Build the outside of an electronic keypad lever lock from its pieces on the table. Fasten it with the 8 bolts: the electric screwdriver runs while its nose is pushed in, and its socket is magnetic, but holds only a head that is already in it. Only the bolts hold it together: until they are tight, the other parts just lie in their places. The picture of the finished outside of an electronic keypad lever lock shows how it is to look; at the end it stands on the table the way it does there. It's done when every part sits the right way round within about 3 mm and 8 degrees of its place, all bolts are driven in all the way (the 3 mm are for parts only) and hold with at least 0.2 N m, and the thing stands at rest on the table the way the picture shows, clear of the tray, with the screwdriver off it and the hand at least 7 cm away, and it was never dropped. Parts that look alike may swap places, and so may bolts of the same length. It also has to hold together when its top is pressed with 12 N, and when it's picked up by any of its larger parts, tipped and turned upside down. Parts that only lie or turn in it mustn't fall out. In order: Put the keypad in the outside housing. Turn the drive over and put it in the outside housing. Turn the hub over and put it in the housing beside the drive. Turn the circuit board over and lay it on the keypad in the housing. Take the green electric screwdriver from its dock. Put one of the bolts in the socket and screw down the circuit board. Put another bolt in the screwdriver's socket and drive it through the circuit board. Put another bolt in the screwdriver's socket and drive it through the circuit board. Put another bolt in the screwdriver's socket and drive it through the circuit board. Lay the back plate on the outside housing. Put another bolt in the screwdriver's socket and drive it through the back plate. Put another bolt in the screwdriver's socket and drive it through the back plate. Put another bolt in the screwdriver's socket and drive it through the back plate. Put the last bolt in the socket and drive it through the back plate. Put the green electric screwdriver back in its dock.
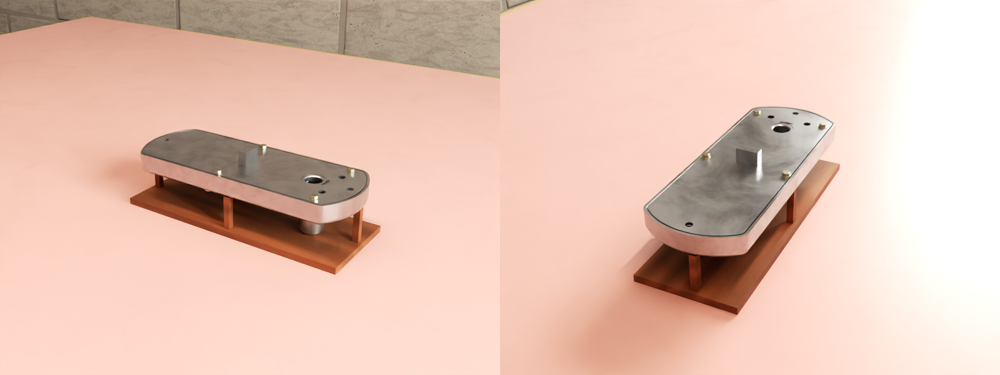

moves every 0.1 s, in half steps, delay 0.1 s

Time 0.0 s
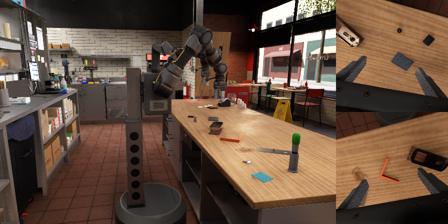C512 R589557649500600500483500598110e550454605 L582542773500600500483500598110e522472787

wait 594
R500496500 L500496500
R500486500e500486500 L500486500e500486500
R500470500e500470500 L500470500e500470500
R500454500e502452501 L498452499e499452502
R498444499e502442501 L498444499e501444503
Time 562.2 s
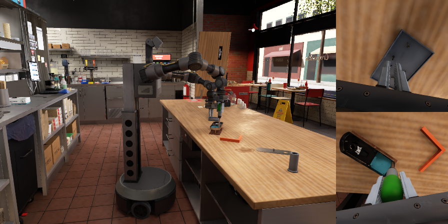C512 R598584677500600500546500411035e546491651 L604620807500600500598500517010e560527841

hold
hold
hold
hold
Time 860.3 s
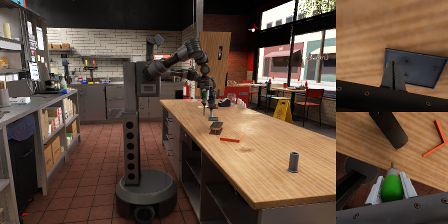C512 R570560680502600502571500429035e542471624 L603619794500599485536514592001e557519831

R519494561 L489490474472600476500
R520494563 L487490474472600471500
R521496566 L487488474473596467500
R518498567e521494566 L490488476472594460500
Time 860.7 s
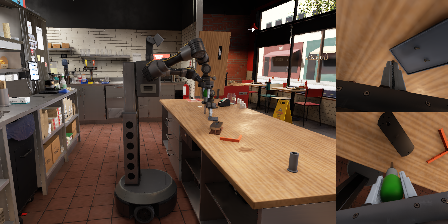C512 R574559693502600502570500429035e548471636 L601617788501594467588515545001e554516837

R517498569 L491488475472594455500e483508534
R515498568 L489488474471592452500e482520536
R516498566 L489488474473588449500
R515500563 L488490475474586443500
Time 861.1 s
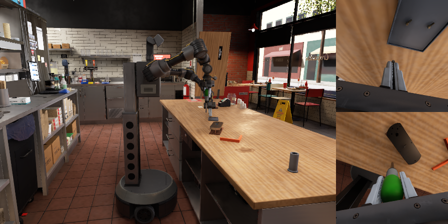C512 R577559706502600502571500429035e552470649 L599615783502586449598487482001e551517844

R519494565 L490484476473584437500e483518527
R517498564 L487488477474580435500
R520496563 L489488478473576433500
R518498562 L486490476473574428500e484528521
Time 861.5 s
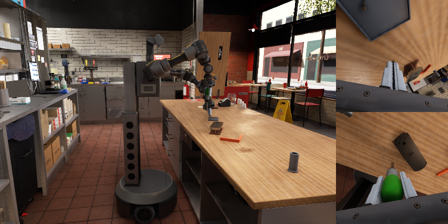C512 R581559719502600502571500429035e555470662 L597612779502574433560446441001e548520849

R520496563 L488486475473570424500
R517498564 L488486475474566419500
R516496566 L488484475473562417500e487530511
R517496564 L487486477474558415500
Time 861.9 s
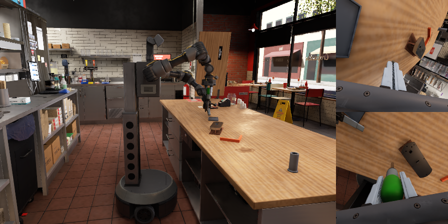C512 R585559732502600502571500429035e556472675 L595609774503560420493420440001e546525852

R518498562 L488486480473554412500
R516504559 L489484478475550409500
R513512551 L489484478473546408500e490538501
R510518535 L488484475474540406500
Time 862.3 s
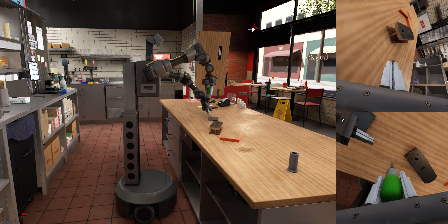C512 R588559744502600502571500429035e555474689 L593606770503543410429437468001e544531854

R508522523 L488486475475534409500
R503516511 L491486467480526420500
R501512503 L492490457484520438500
R499506497 L496492445488512459500
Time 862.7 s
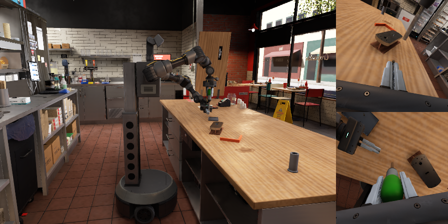C512 R589563748502600502571500429035e555478695 L591604764503527404401486493001e543538852

R499504497 L495496438494506478500
L497498439499502490500
L498500449
L500500466
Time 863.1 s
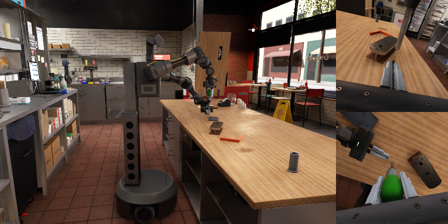C512 R590565748502600503571500429035e555479695 L590603753502523403400501498001e545541846

L501500482
L500500491
L500500496
hold
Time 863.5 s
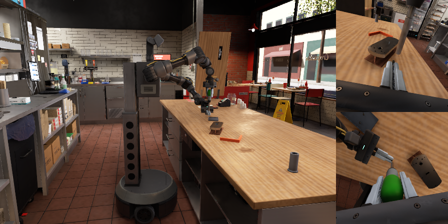C512 R589565748502600503571500429035e555479695 L590603749502523403400500498001e547542843

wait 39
R502502501
R506510506
R507514508499500502500
R506514510497500501500
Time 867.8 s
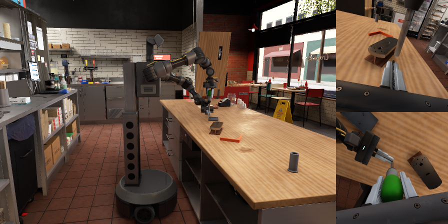C512 R590566749502600503571500429035e555480696 L590603749502523403400500498001e547542843

R503510506
R498508504499500497500
R496504498
R497504496502500496500
